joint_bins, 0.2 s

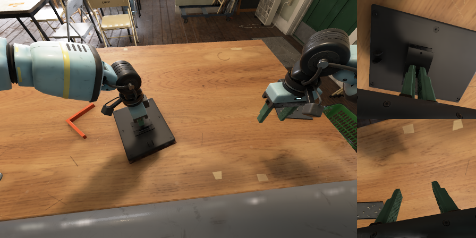R joints 110 67 -84 120 -91 92 -127, 426 -321 182, -1 0 -100, 0 100 0, 57. L joints 127 17 -126 88 -76 59 -5, 529 103 78, 1 0 -100, 93 36 1, 7. Torso joints 418. Base. Head -6 54. Camera 181 -8 555, 58 -6 -81, -10 -99 0

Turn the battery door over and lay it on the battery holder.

128 128 128 128 128 128 128 133 121 129 130 123 130 125 122 0 128 128 128 128 128 128
